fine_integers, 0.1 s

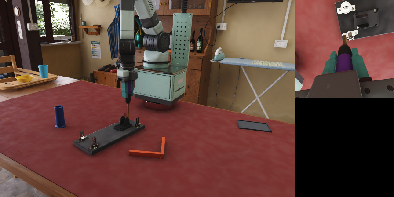R 312 -11 915, -1 0 -100, 99 -16 -1, 30. Camera 1125 572 1240, -82 -47 -33, -51 86 2
31209,-1111,91473,-23929,-20281,125,2984

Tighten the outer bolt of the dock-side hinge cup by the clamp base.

31185,-1144,91178,-23941,-20236,29,43
